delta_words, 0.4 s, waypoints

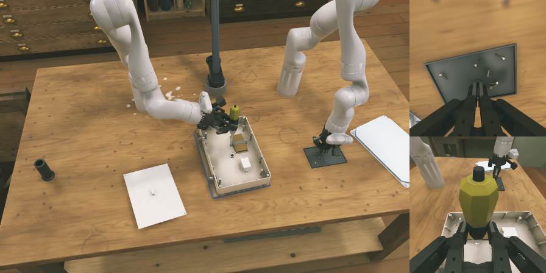R 94 966 816, 83 53 18, 22 0 -98, 33. L 476 1103 792, 0 100 4, -100 0 2, 2. Camera 1131, 0 79 61, 100 0 0

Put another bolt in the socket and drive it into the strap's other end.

R up 5 tipaway 0 close 9 L left 3 up 11 near 1 cw 1 tipleft 1 close 2
